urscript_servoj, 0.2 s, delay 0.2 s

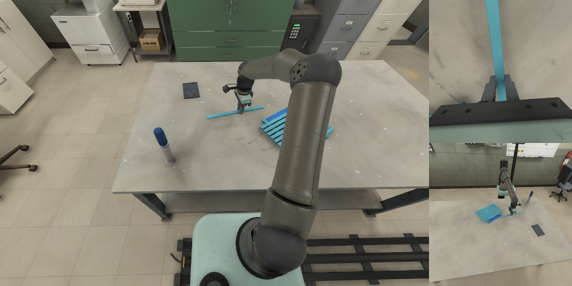R joints 19 49 30 82 -27 56 -85, 645 2 54, 0 0 -100, 97 22 0, 16. Torso joints 431. Base. Camera 5 149 672, 57 -1 -82, -2 -100 0
servoj([0.3274, 0.8465, 0.5263, 1.4384, -0.4696, 0.9833, -1.4806])
rq_move(217)
set_torso([0.431])
set_base([0.000, 0.000, 0.0000])

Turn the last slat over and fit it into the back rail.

servoj([0.4677, 0.8792, 0.5611, 1.3359, -0.4884, 1.0651, -1.7872])
rq_move(254)
